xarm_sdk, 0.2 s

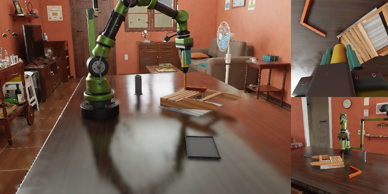R 438 174 199, 13 2 -99, 25 -97 1, 37. Camera 73 -1130 382, 11 96 -27, 99 -12 -2
arm.set_servo_cartesian([438.3, 173.6, 198.9, 179.5, -7.6, 14.4])
arm.set_gripper_position(335)

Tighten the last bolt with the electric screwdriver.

arm.set_servo_cartesian([439.1, 172.9, 200.1, 179.6, -7.4, 14.4])
arm.set_gripper_position(245)
